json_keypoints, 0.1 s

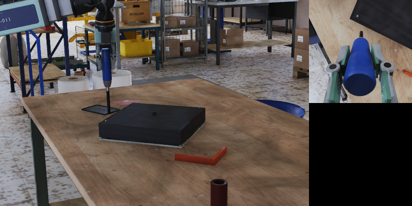R 526 -131 279, 5 17 -98, 96 -29 0, 32. Base. Camera -14 -1791 583, 38 89 -25, 92 -40 -2
{"arm": {"points": [520.5, -151.1, 397.5, 501.4, -123.3, 279.5, 550.9, -138.0, 279.3]}, "base": [0.0, 0.0, 0.000]}

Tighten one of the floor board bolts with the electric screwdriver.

{"arm": {"points": [518.6, -114.9, 384.9, 515.3, -91.2, 266.9, 534.5, -96.9, 266.9]}}
